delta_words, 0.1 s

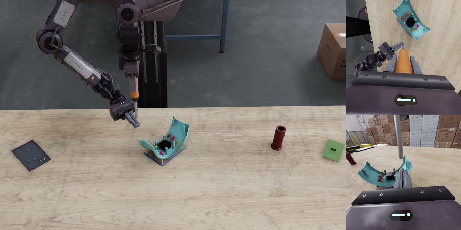R -148 1069 1159, 58 14 -80, -81 0 -58, 2. L -141 868 1150, 0 100 0, 1 0 -100, 35. Base. Camera 1176, 0 66 75, 100 0 0

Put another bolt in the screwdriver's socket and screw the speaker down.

R right 0 tipaway 0 close 2 L left 7 down 7 near 1 tipaway 0 close 35 B500500500
